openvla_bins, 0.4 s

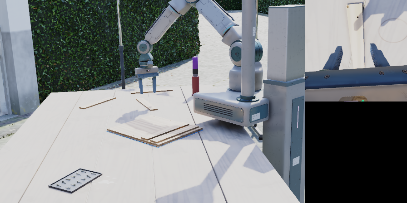R -23 -53 2183, 7 98 19, -94 13 -31, 58. Base. Camera 574, -4 -97 -25

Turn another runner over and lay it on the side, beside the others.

106 132 192 105 133 119 134 128 128 128
